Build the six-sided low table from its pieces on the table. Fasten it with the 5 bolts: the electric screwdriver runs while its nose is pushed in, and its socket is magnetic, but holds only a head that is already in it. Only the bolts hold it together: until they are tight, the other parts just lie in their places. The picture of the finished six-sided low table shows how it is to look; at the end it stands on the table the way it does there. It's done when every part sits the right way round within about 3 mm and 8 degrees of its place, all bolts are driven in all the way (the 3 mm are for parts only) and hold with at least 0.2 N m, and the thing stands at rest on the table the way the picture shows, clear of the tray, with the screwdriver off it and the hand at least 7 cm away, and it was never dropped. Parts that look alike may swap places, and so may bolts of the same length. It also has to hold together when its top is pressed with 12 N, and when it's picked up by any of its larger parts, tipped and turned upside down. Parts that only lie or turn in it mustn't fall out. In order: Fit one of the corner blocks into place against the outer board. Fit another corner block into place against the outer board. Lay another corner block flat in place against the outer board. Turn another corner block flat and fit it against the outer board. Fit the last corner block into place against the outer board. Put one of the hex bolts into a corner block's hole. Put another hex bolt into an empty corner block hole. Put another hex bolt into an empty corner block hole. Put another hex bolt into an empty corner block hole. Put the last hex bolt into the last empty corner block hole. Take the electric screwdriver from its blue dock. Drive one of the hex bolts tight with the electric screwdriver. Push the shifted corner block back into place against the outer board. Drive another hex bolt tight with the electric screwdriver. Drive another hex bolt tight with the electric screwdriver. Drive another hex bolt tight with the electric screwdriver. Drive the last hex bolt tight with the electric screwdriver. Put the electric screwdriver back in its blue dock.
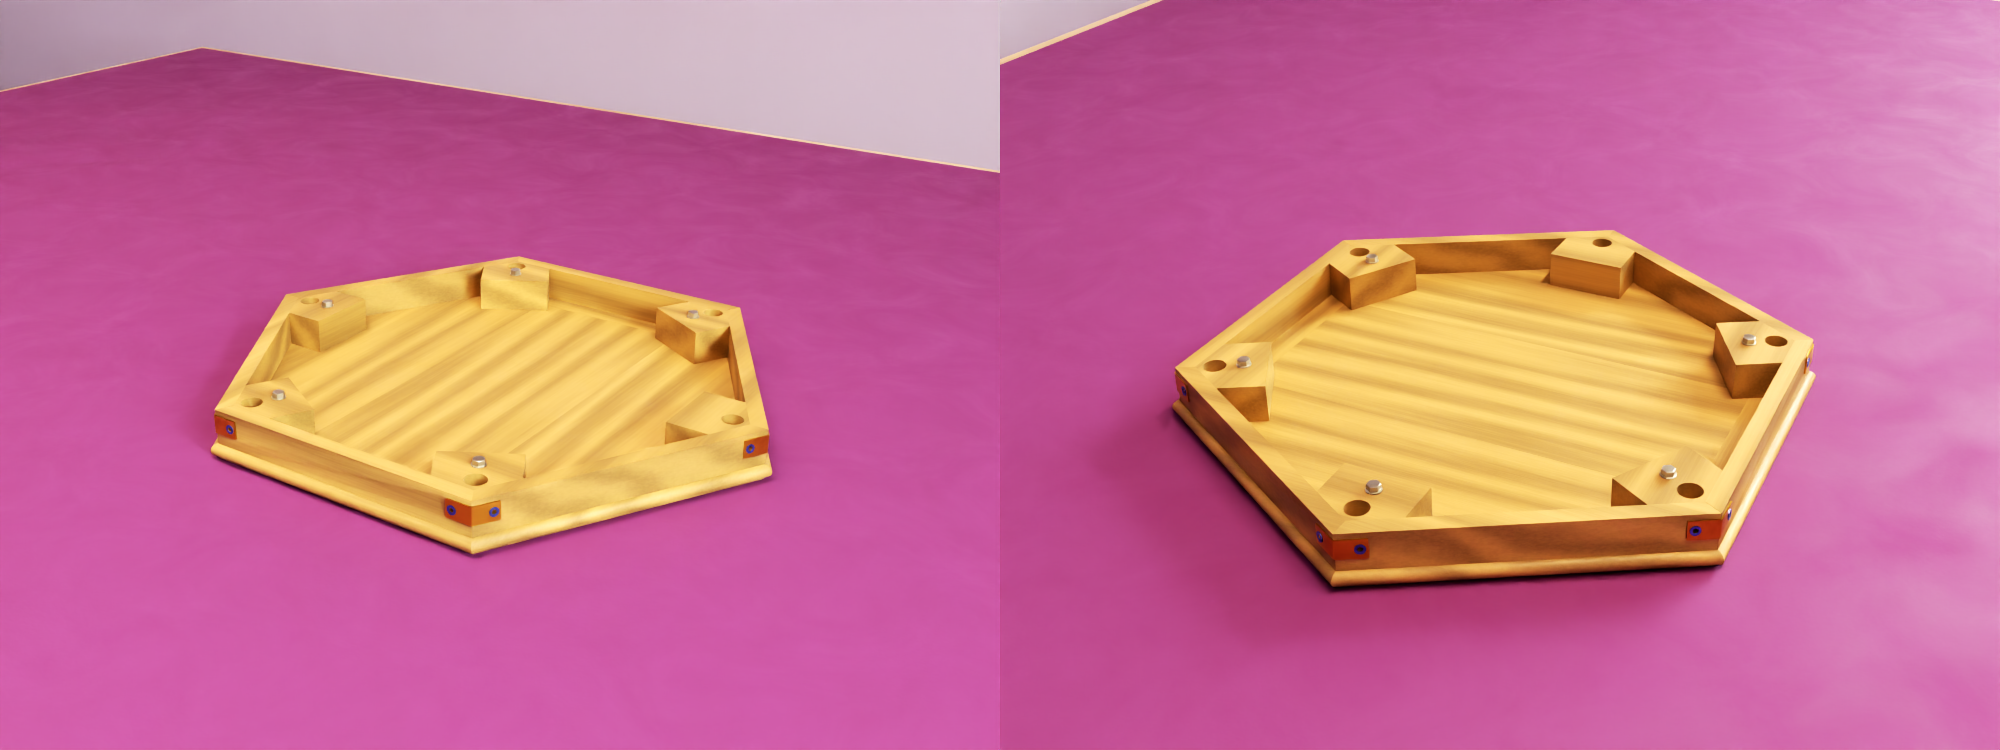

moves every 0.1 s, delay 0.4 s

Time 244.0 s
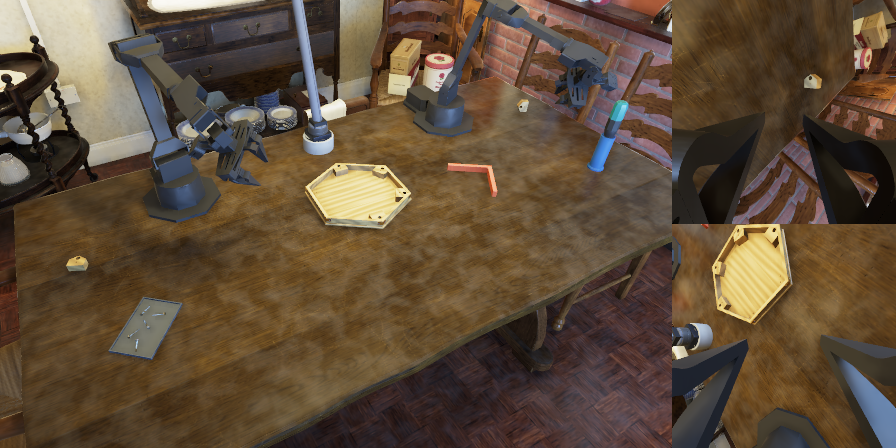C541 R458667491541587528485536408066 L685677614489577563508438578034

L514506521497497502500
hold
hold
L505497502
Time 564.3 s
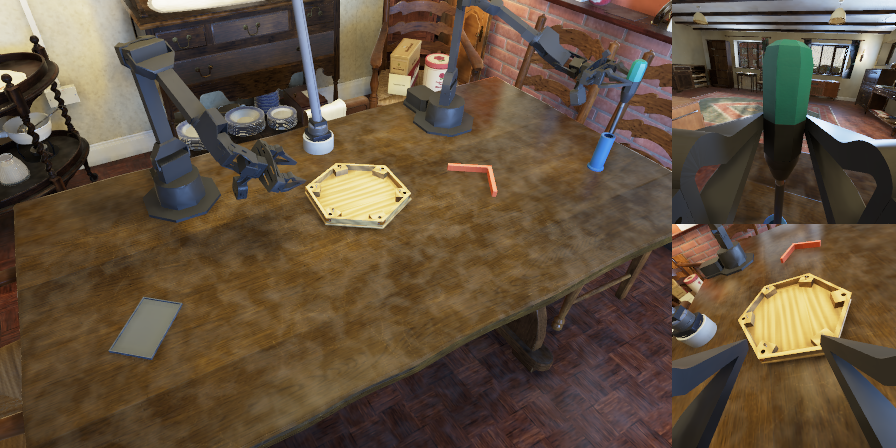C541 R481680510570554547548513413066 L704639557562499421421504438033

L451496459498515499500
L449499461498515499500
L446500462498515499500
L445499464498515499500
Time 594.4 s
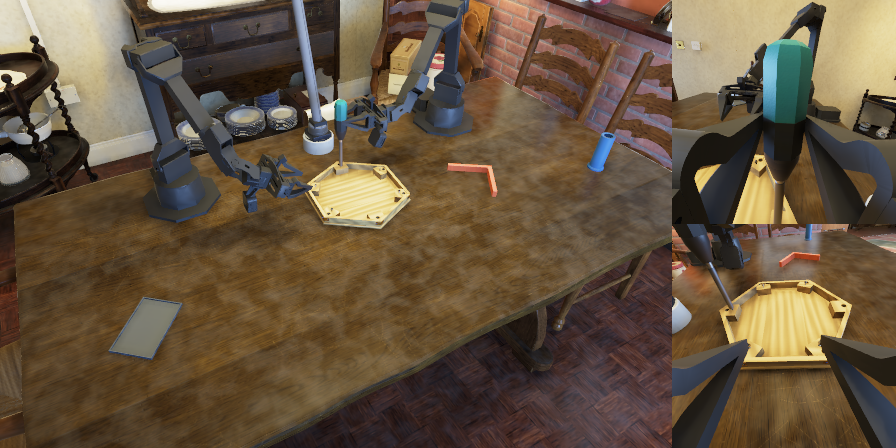C541 R484687513576550541549497413066 L504665555408497460460502592033

hold
hold
hold
hold
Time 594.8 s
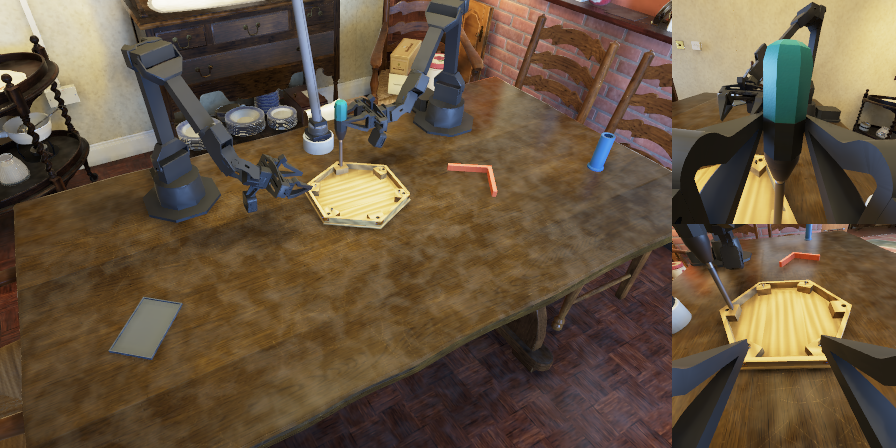C541 R484687513576550541549497413066 L504665555408497460460502592033

hold
hold
hold
hold
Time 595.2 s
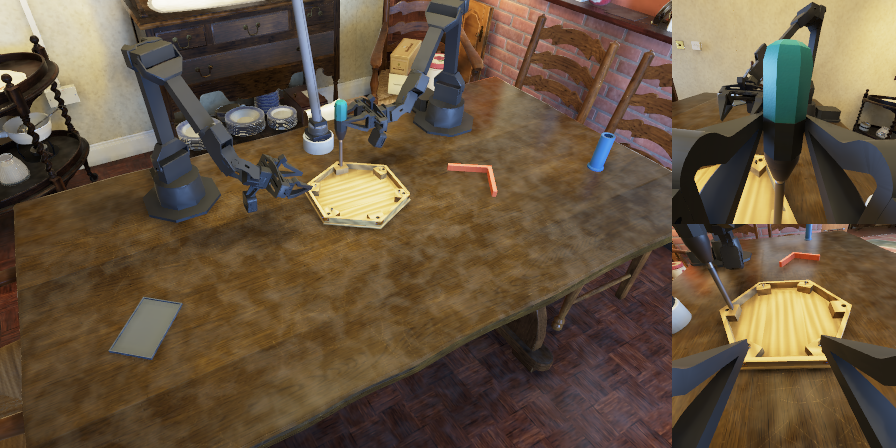C541 R484687513576550541549497413066 L504665555408497460460502592033

hold
hold
hold
hold
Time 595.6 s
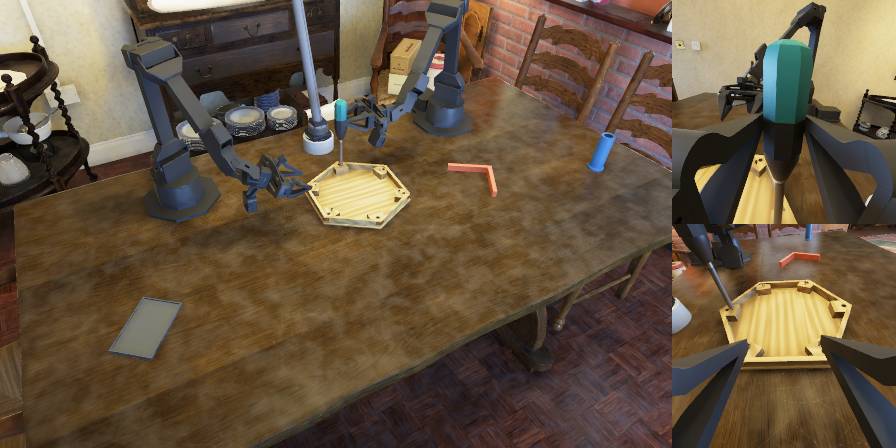C541 R484687513576550541549497413066 L504665555408497460460502592033

hold
hold
hold
hold
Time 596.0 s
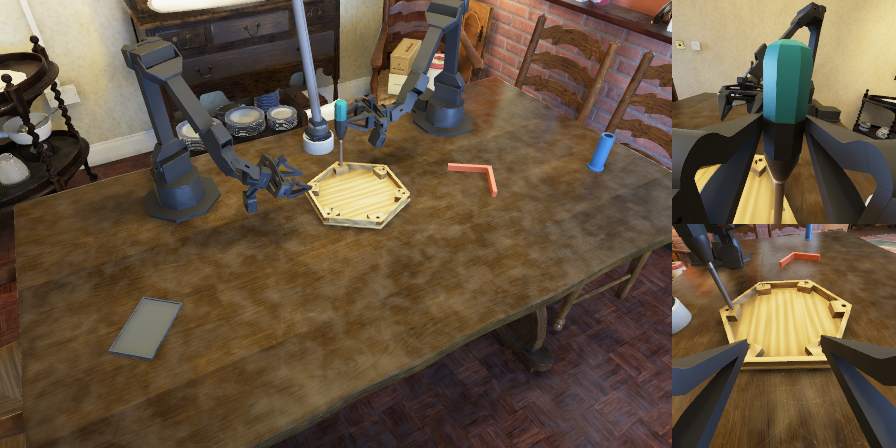C541 R484687513576550541549497413066 L504665555408497460460502592033

hold
hold
hold
hold
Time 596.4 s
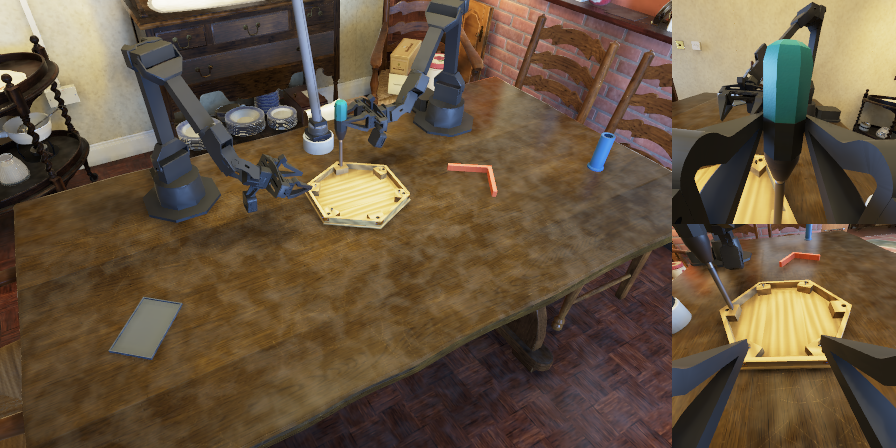C541 R484687513576550541549497413066 L504665555408497460460502592033

hold
L502512499
L502501500499500499500
L502490501497499501500
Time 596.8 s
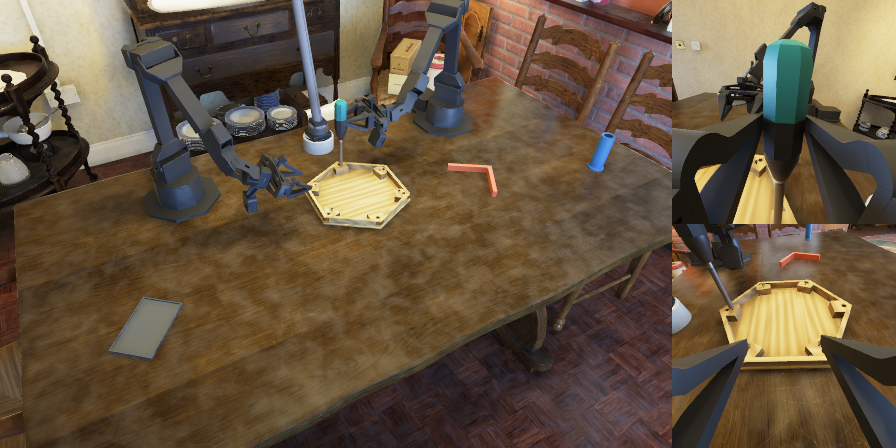C541 R484687513576550541549497413066 L504665555408497460460502592033

L501483500496499502500
L501478500495499503500
L501479500
L501482499
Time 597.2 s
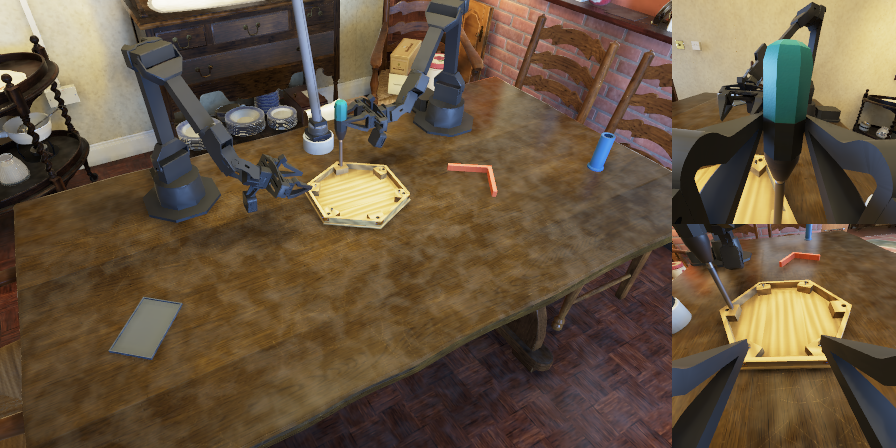C541 R484687513576550541549497413066 L504664555409497460460502591033

L502494499498500500500
L502505499499500498500
L502511499500500497500
L503515499501499496500
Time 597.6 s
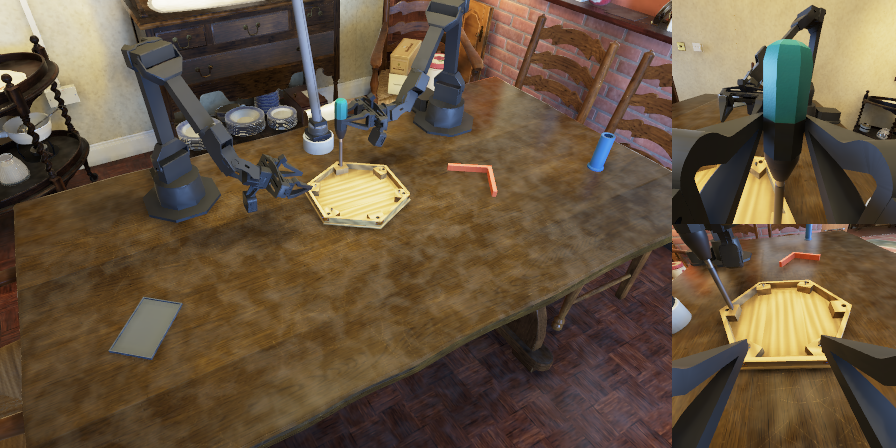C541 R484687513576550541549497413066 L504664555409497460459502591033

L503515499
hold
hold
hold
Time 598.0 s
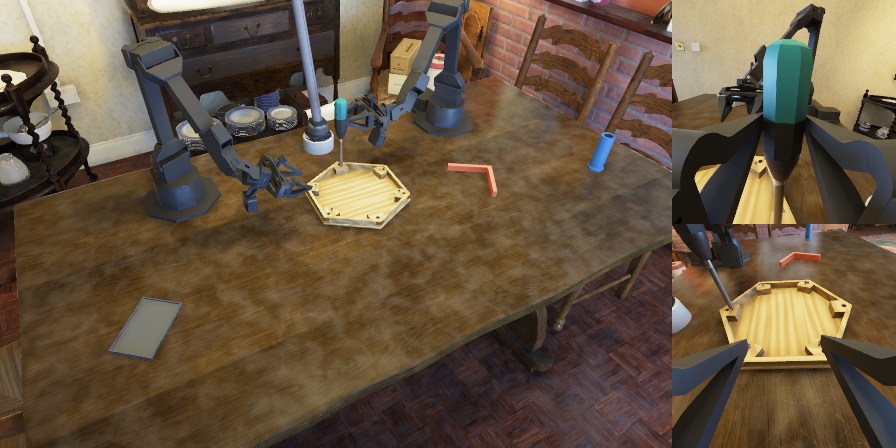C541 R484687513576550541549497413066 L504664556408497460460502592033

L503513499
hold
hold
hold
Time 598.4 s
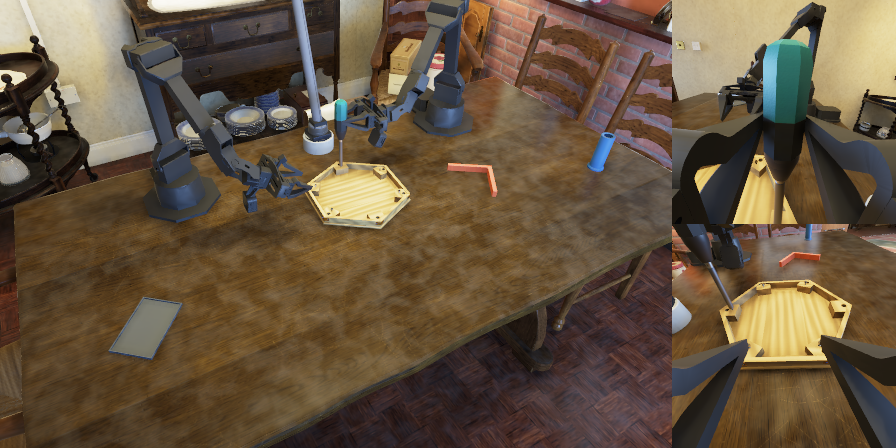C541 R484687513576550541549497413066 L504665555409497460460502591033

hold
hold
hold
hold
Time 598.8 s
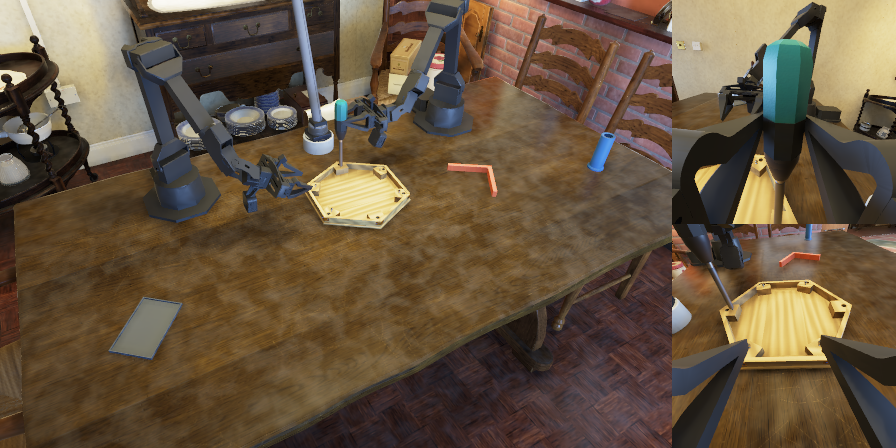C541 R484687513576550541549497413066 L504665555409497460459502591033

hold
L501511501499500496500
hold
hold
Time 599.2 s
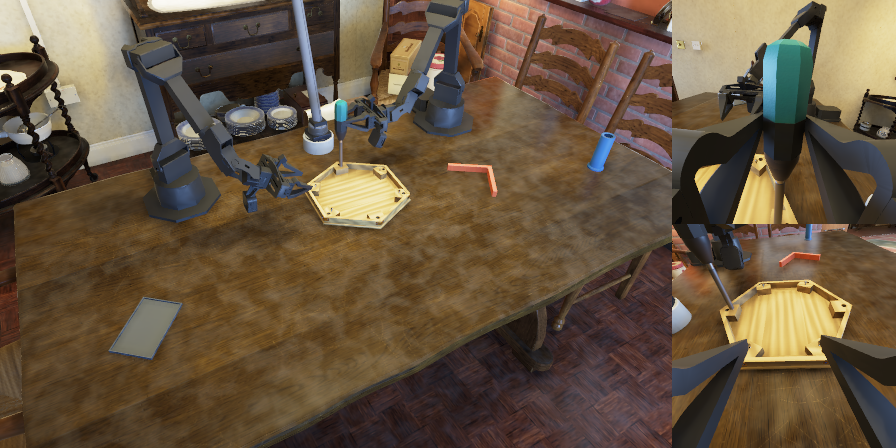C541 R484687513576550541549497413066 L504665555409497459459500591033

hold
hold
L504513497
hold
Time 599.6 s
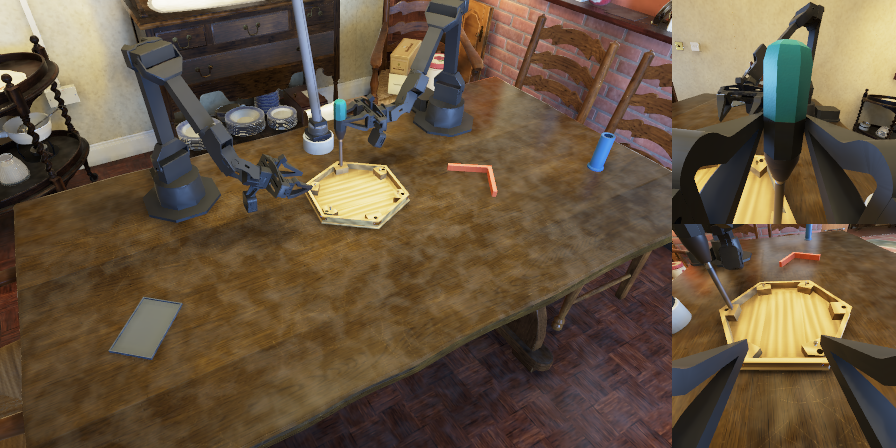C541 R484687513576550541549497413066 L503665556408497460460503592033

hold
hold
hold
hold
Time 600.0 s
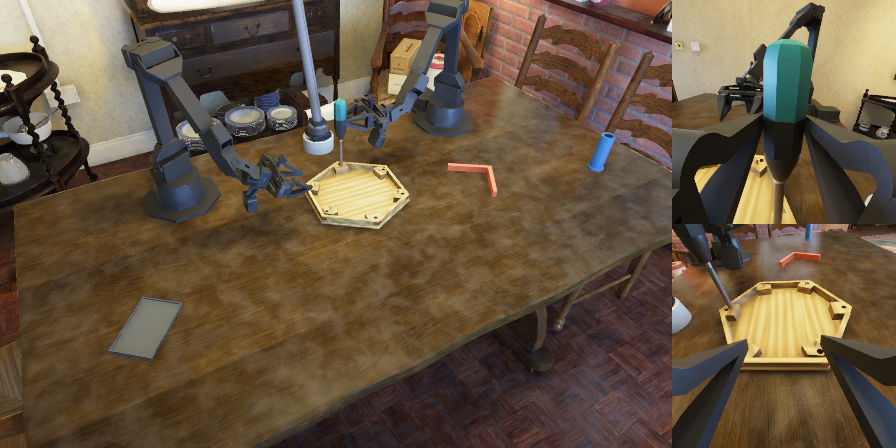C541 R484687513576550541549497413066 L503665556408497460460502592033

hold
hold
hold
hold
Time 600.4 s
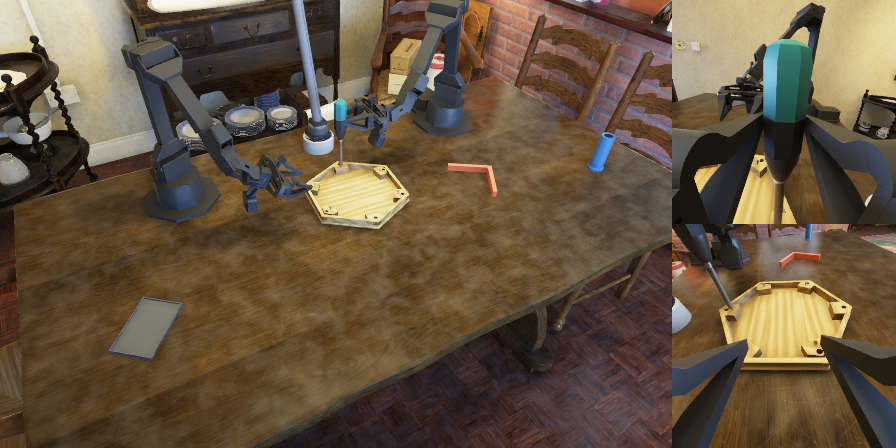C541 R484687513576550541549497413066 L503665556408497460460502592033

hold
hold
hold
hold
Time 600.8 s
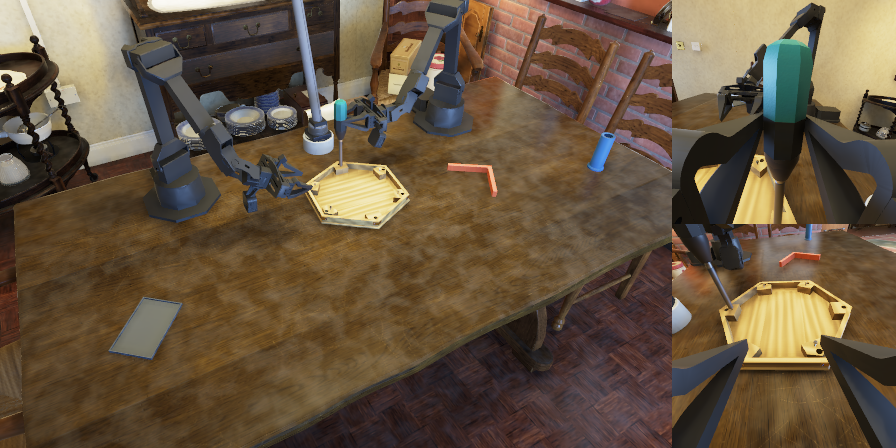C541 R484687513576550541549497413066 L503665556408497460460502592033

hold
hold
hold
hold
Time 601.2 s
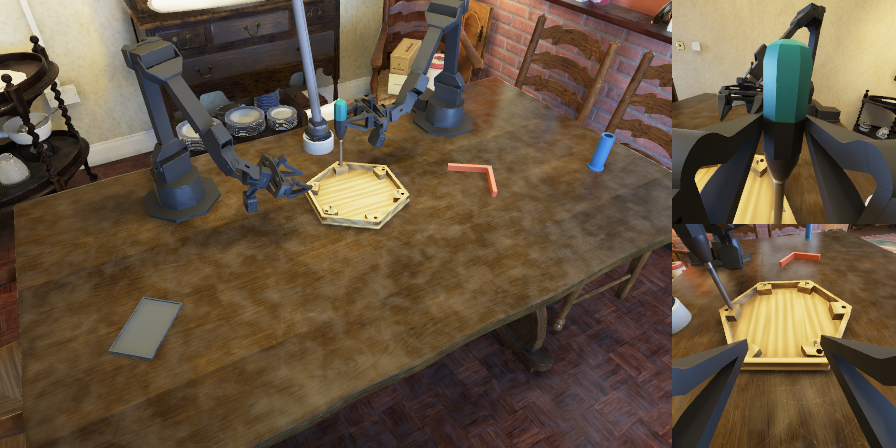C541 R484687513576550541549497413066 L503665556408497460460502592033

hold
hold
hold
hold
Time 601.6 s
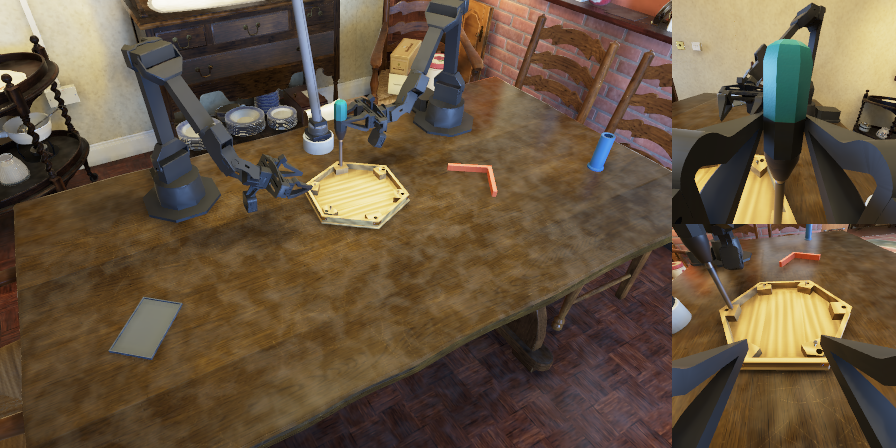C541 R484687513576550541549498413066 L504665556409497460460502591033

hold
hold
hold
hold
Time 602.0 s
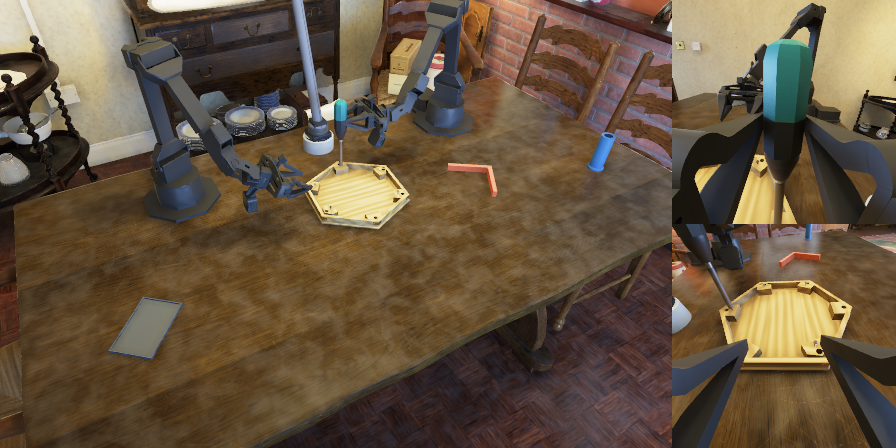C541 R484687513576550541549498413066 L504665556409497460460502591033

hold
hold
hold
hold
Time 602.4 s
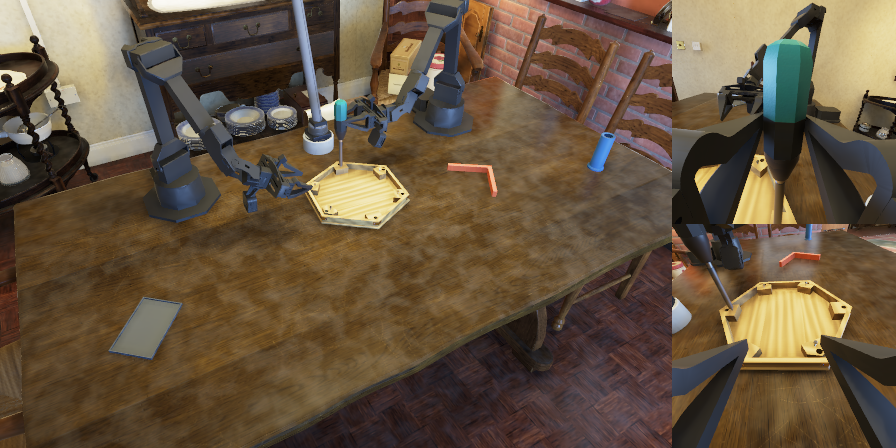C541 R484687513576550541549498413066 L504665556409497460460502591033

hold
hold
hold
hold
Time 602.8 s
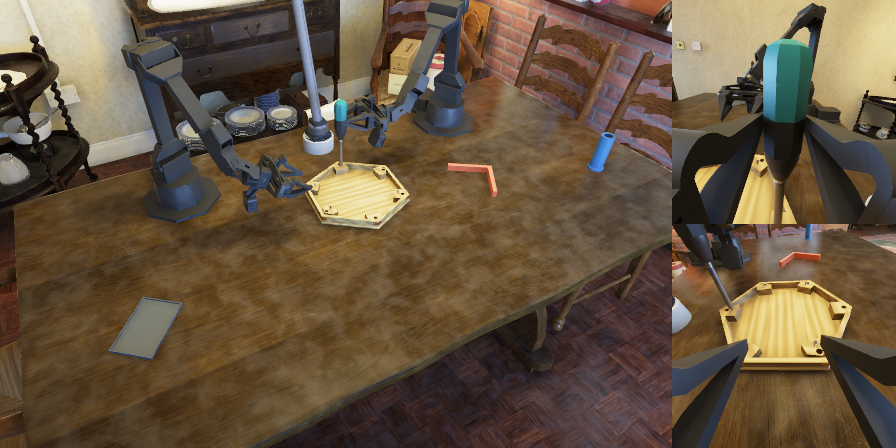C541 R484687513576550541549498413066 L504665556409497460460501591033

hold
hold
hold
hold
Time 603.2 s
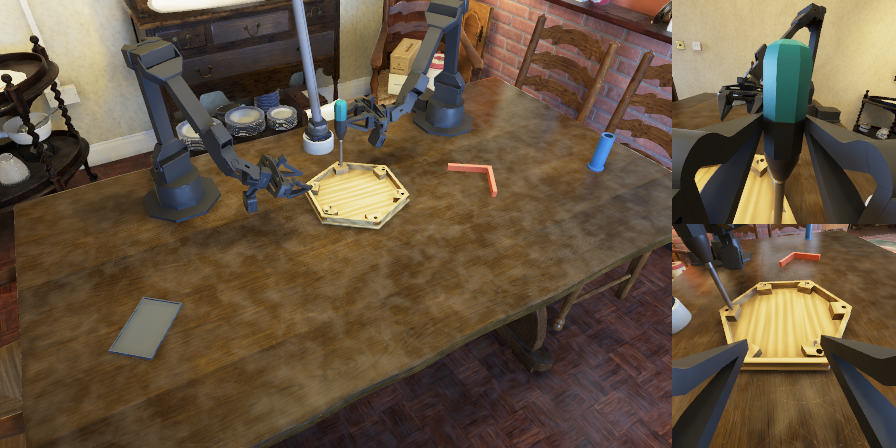C541 R484687513576550541549498413066 L504665556409497460460501591033

hold
hold
hold
hold
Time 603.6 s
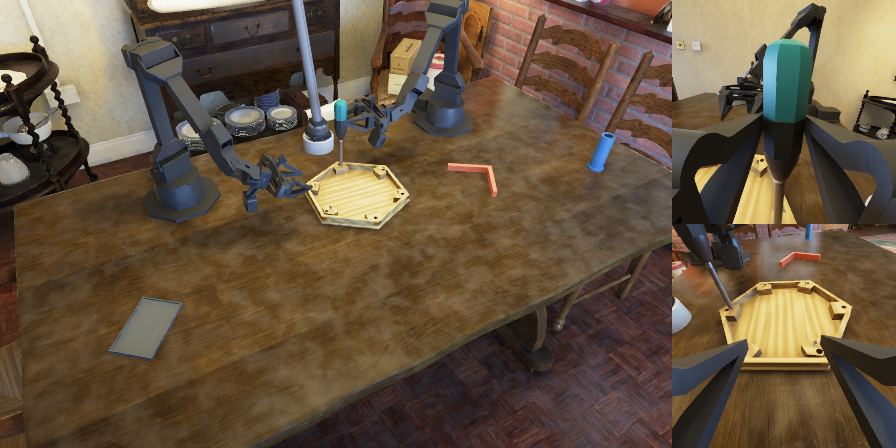C541 R484687513576550541549498413066 L504665556409497460460501591033

L503506499500499497500
L504493500497499499500
L504483500496499501500
L503479500495499502500
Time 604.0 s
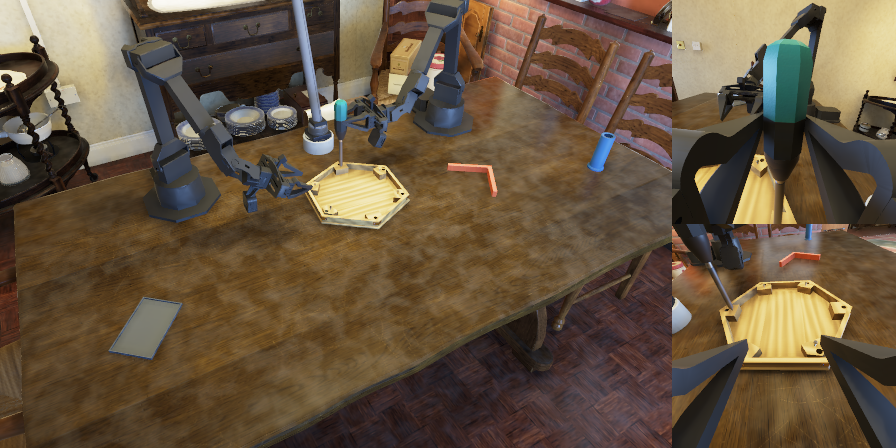C541 R484687513576550541549498413066 L504665556409497460460501591033

L502479499
L502479499495500502500
L502484499496500502500
L503496499498499500500
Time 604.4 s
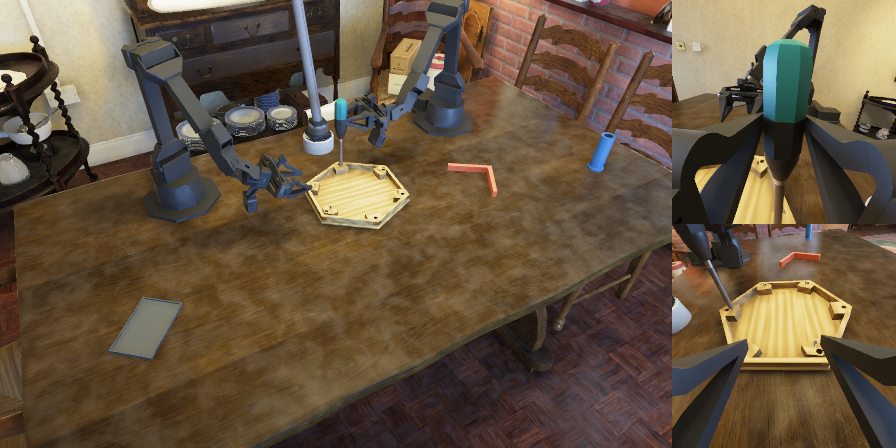C541 R484687513576550541549498413066 L504664556409497460459502591033

L503506498500499498500
L504511498501499497500
L504515499
L504515499501499496500
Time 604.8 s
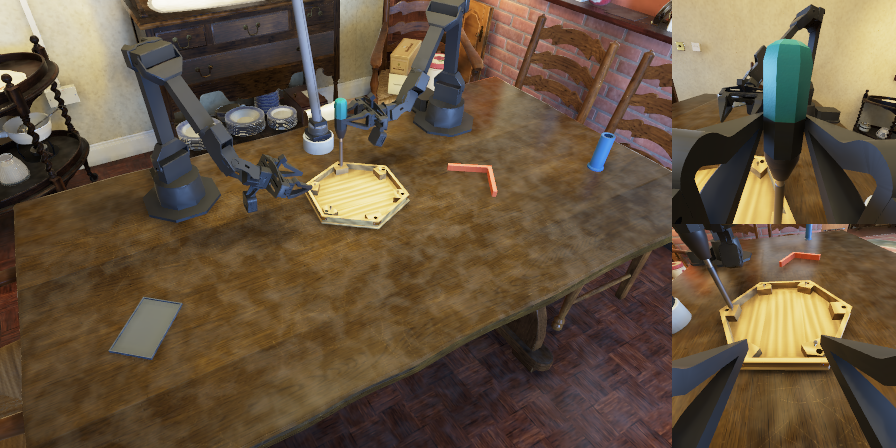C541 R484687513576550541549498413066 L504664556408497460460502592033

L504514499
hold
hold
hold
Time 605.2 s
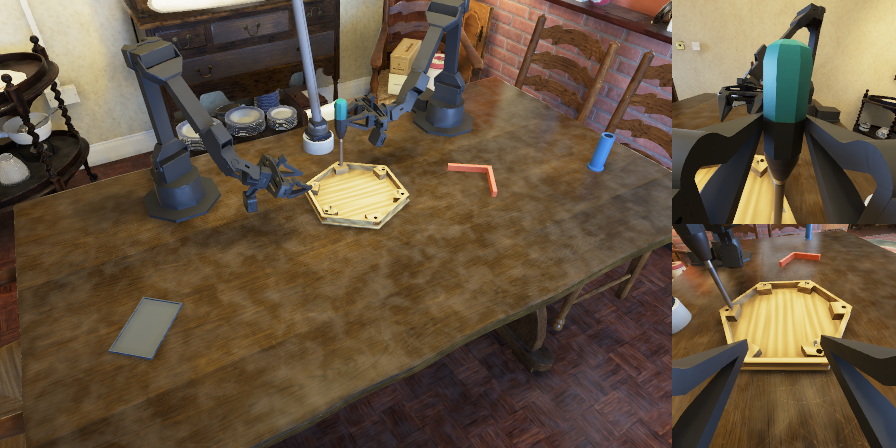C541 R484687513576550541549498413066 L504665556408497460460502592033

hold
L504511497
hold
L504512497
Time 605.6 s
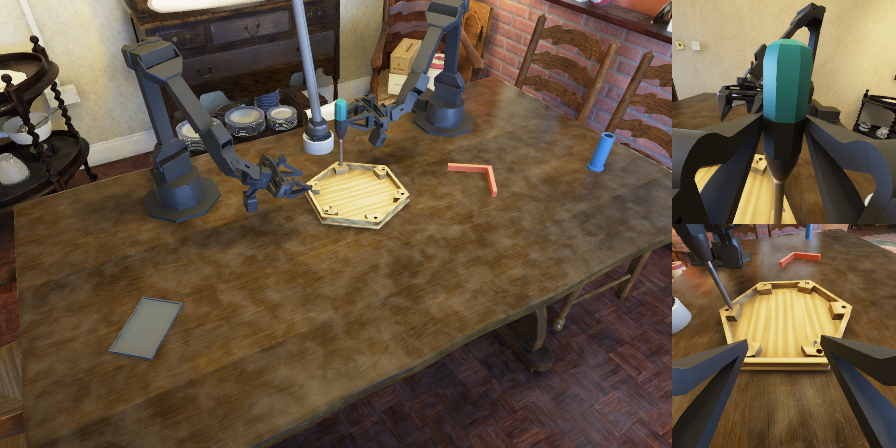C541 R484687513576550541549498413066 L504665556408497460460502592033

hold
hold
hold
hold
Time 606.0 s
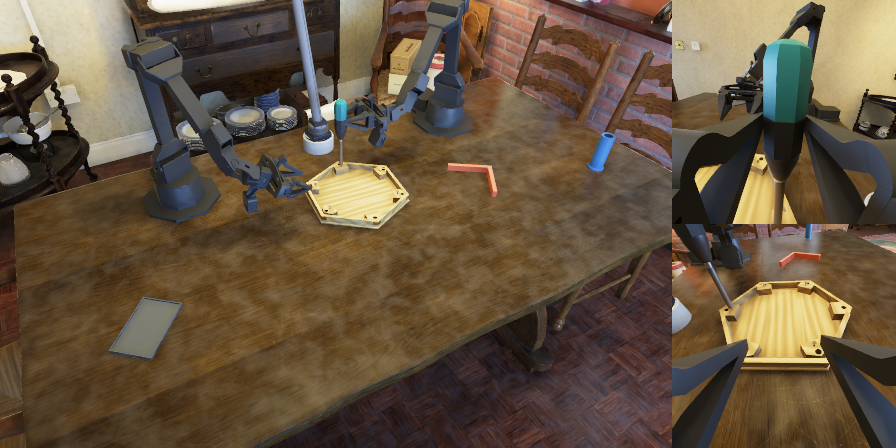C541 R484687513576550541549498413066 L504665556408497460460502592033

L504513498
hold
hold
hold
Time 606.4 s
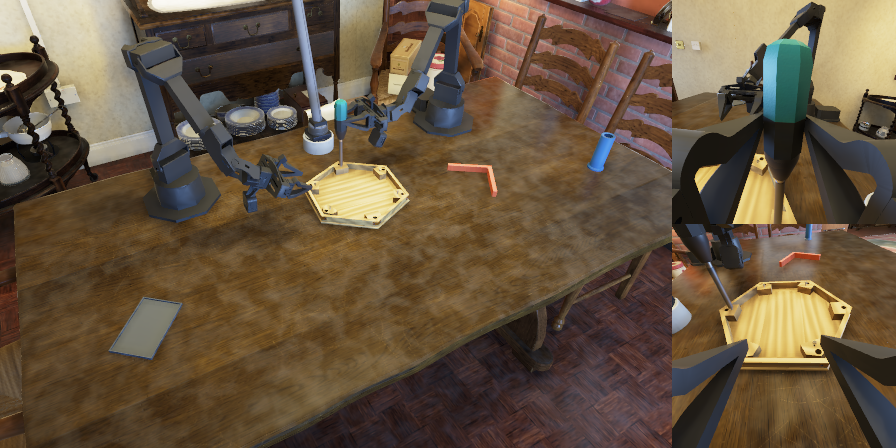C541 R484687513576550541549498413066 L504665556408497460460502592033

hold
hold
hold
L503513498
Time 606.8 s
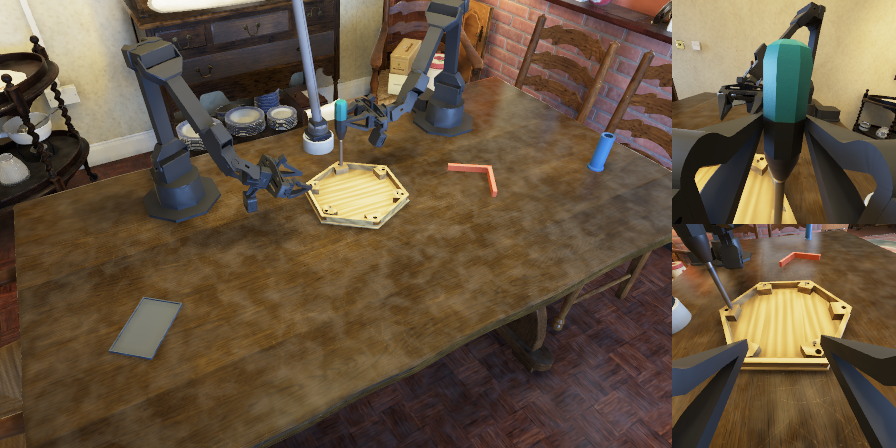C541 R484687513576550541549498413066 L504665556408497460460502592033

hold
hold
hold
hold
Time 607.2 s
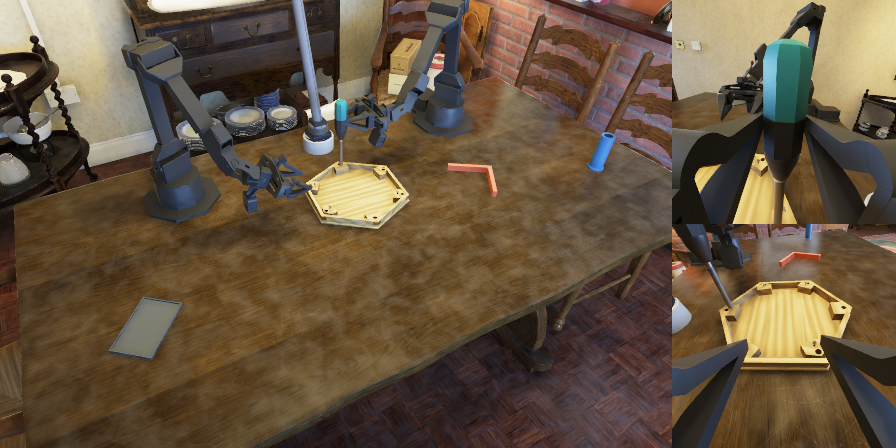C541 R484687513576550541549498413066 L504665556408497460460502592033

L503513498
hold
hold
hold
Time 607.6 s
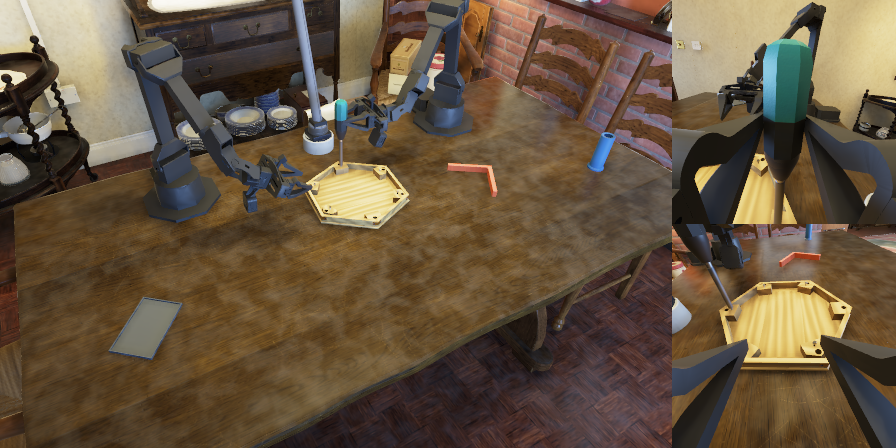C541 R484687513576550541549498413066 L504665556409497460460502591033

hold
hold
hold
hold
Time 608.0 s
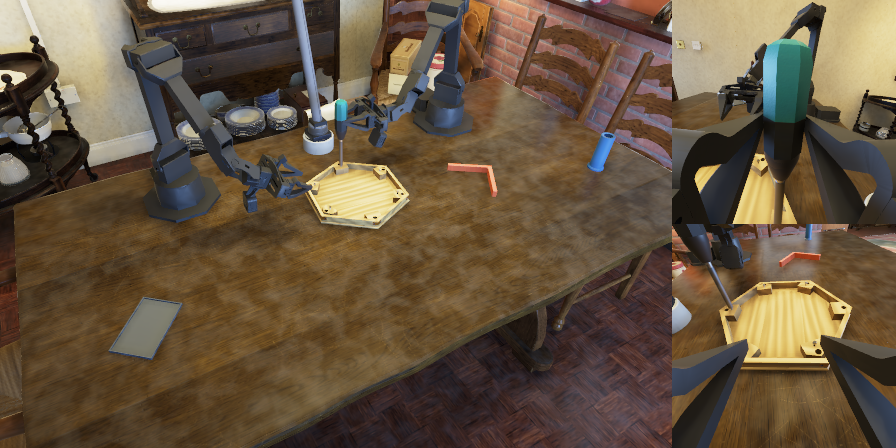C541 R484687513576550541549498413066 L504665556409497460460501591033

hold
hold
hold
hold
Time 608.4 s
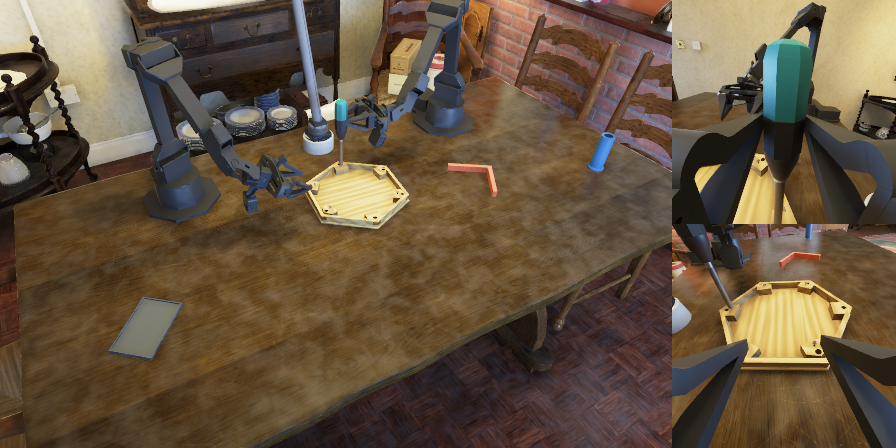C541 R484687513576550541549498413066 L504665556409497460460501591033

hold
hold
hold
hold
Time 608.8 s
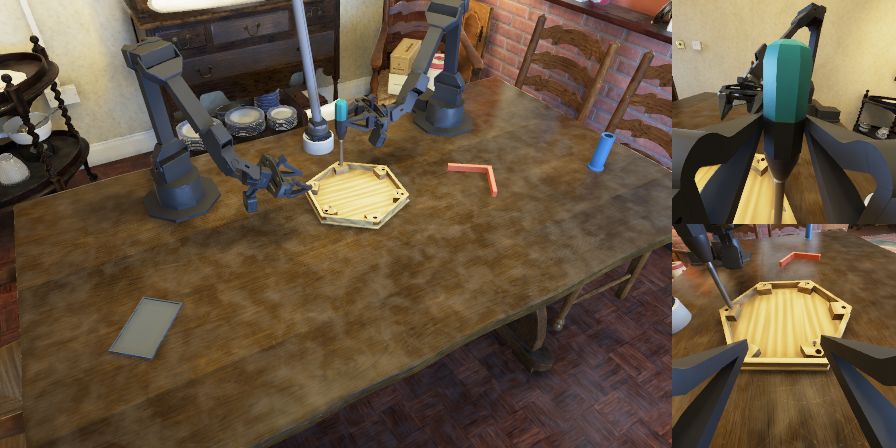C541 R484687513576550541549498413066 L504665556409497460460501591033

hold
hold
hold
hold
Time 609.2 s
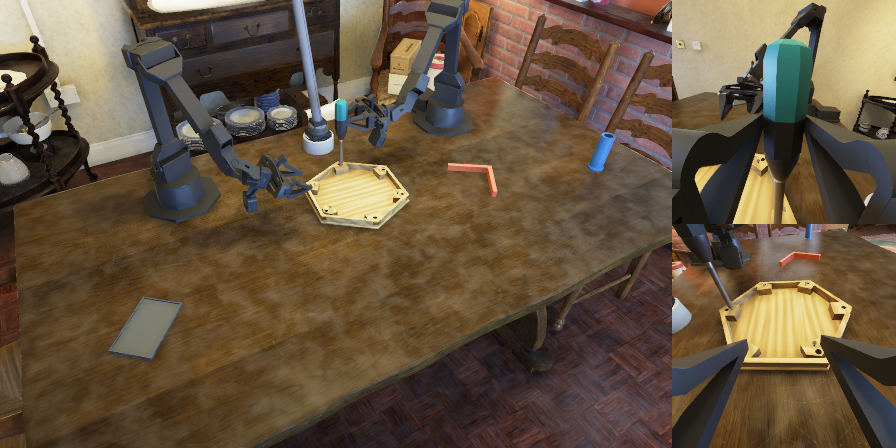C541 R484687513576550541549498413066 L504665556409497460460501591033

hold
hold
hold
hold
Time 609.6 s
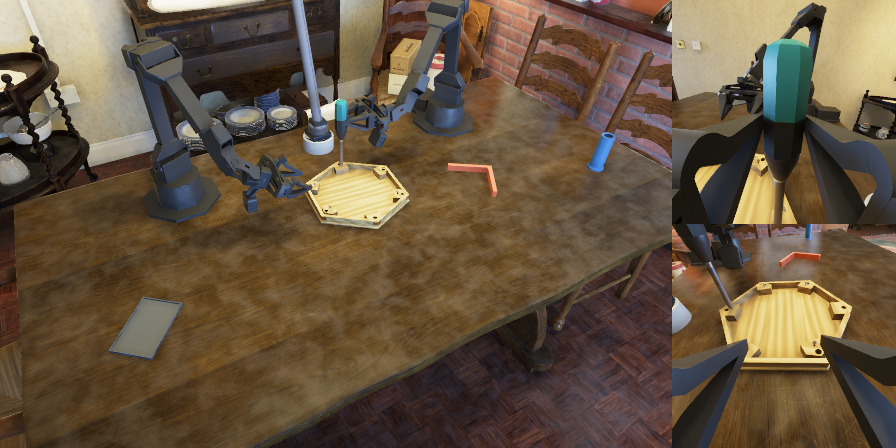C541 R484687513576550541549498413066 L504665556409497460460501591033

hold
hold
hold
hold
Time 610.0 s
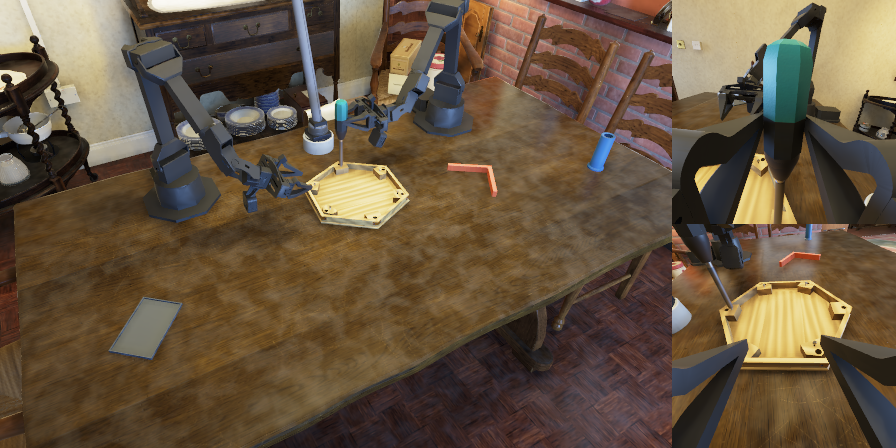C541 R484687513576550541549498413066 L504665556409497460460501591033

hold
hold
hold
hold
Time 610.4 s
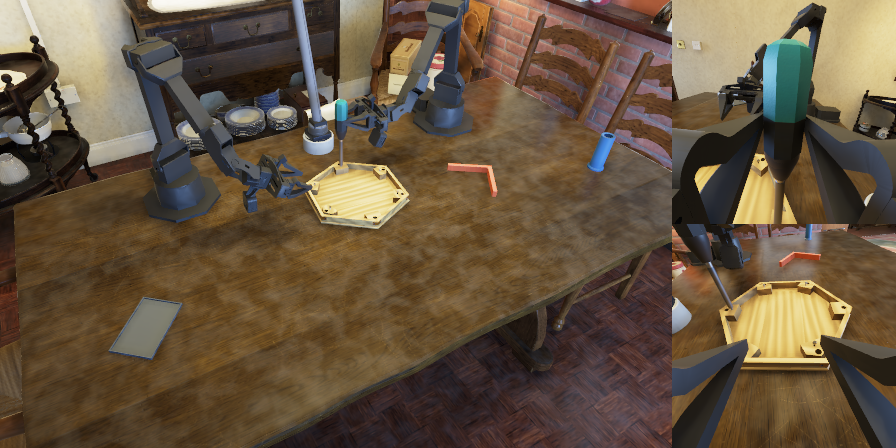C541 R484687513576550541549498413066 L504665556409497460460501591033

hold
hold
hold
hold
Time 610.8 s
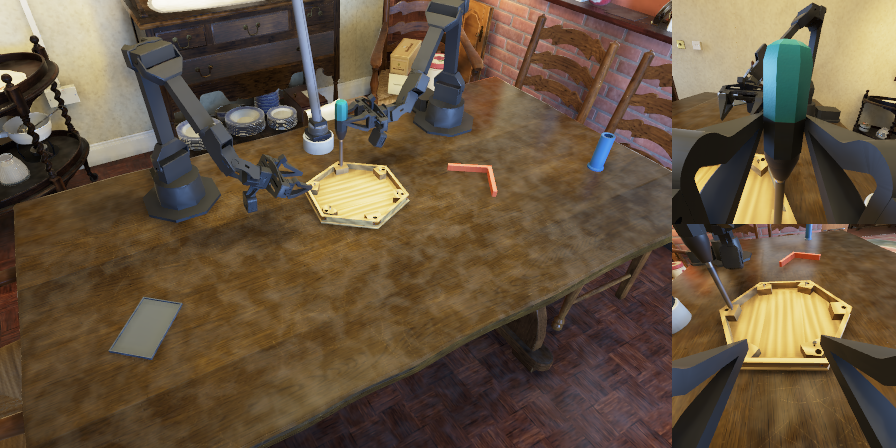C541 R484687513576550541549498413066 L504665556409497460460501591033

hold
hold
hold
hold
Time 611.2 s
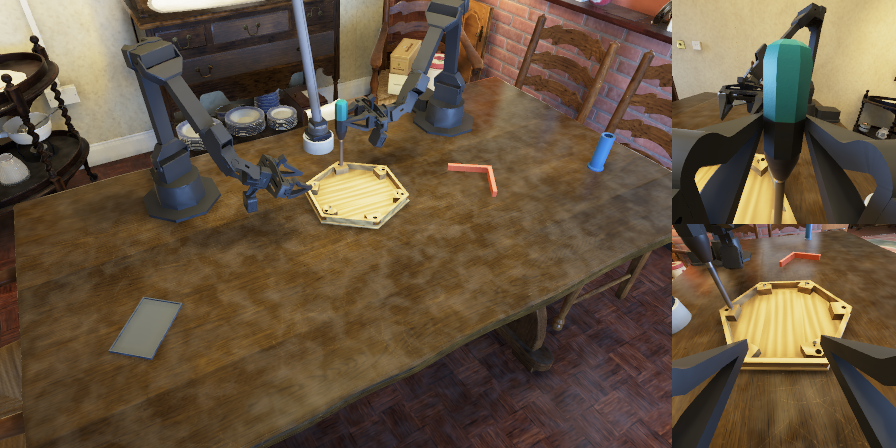C541 R484687513576550541549498413066 L504665556409497460460501591033

hold
hold
hold
L502508497499499497500
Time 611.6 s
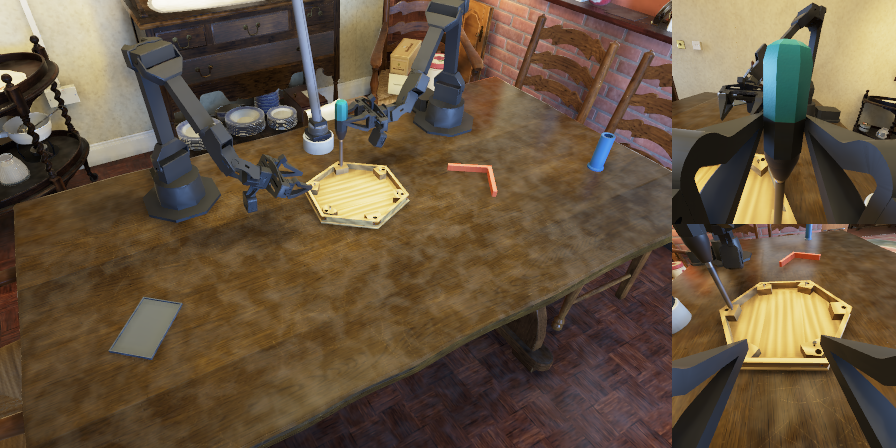C541 R484687513576550541549498413066 L504665556409497460460501591033

L500498494497500499500
L499488494496500501500
L500479496494500503500
L500476497494499503500
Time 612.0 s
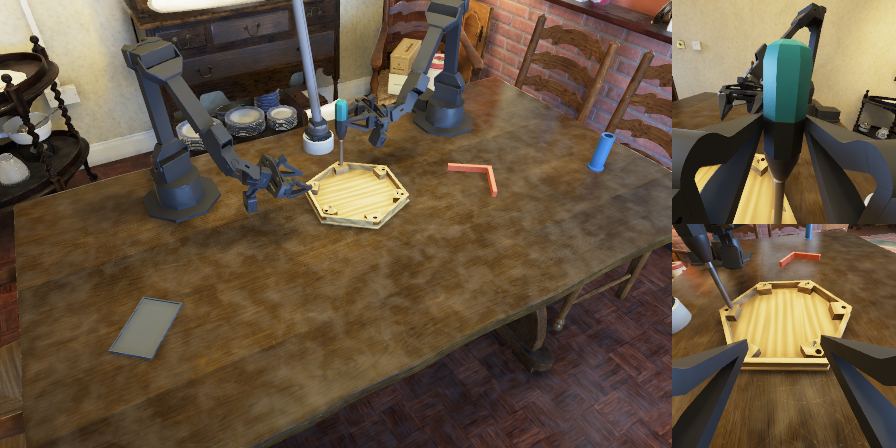C541 R484687513576550541549498413066 L504665556409497460460501591033

hold
L501484497495499502500
L502497497497499499500
L503506497498499498500
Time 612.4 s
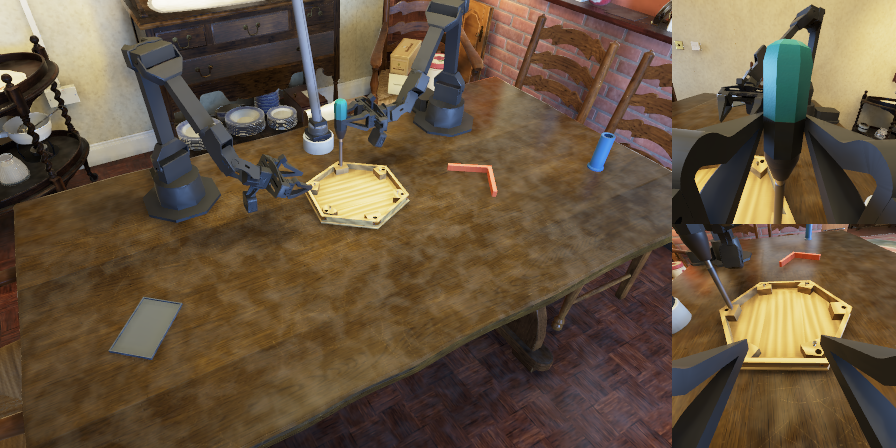C541 R484687513576550541549498413066 L504664556408497460460501592033

L503512498500499496500
L504515498
L504514499
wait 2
L503513498
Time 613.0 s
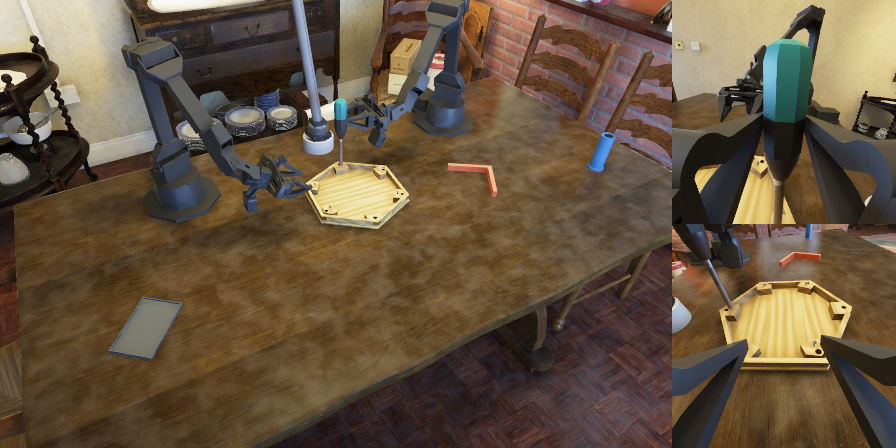C541 R484687513576550541549498413066 L504664556408497460460501592033

L503513499
hold
L505513494505497498500
hold
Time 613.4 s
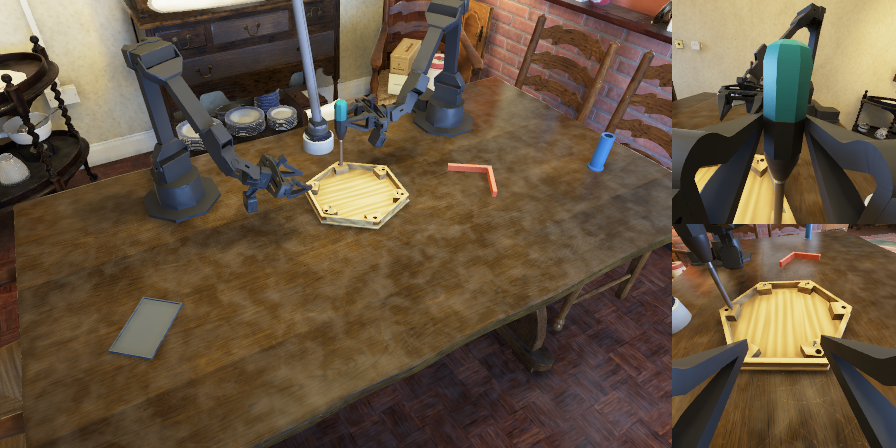C541 R484687513576550541549498413066 L504665556408497460460501592033

hold
hold
hold
hold
